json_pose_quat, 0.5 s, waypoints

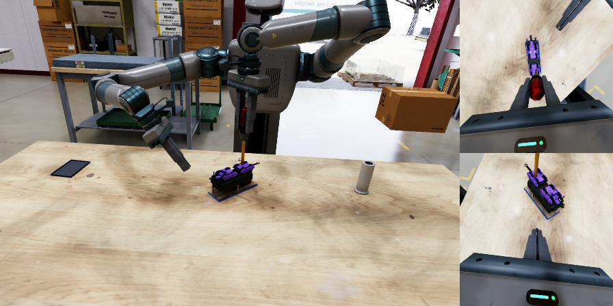R 552 -251 74, 0 56 -83, 100 2 0, 2. L 525 -65 211, 0 -1 -100, -70 -71 1, 30. Base. Camera 1369 -67 527, -90 -4 -44, -7 100 4
{"right": {"position": [0.552, -0.251, 0.074], "rotation": [0.207, -0.670, -0.682, -0.207], "gripper": 0.002}, "left": {"position": [0.525, -0.065, 0.211], "rotation": [0.004, 0.925, -0.379, -0.001], "gripper": 0.030}, "base": [0.000, 0.000, 0.000]}

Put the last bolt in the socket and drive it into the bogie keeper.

{"right": {"position": [0.552, -0.252, 0.073], "gripper": 0.004}, "left": {"position": [0.525, -0.065, 0.207], "rotation": [0.005, 0.925, -0.380, -0.001], "gripper": 0.020}}
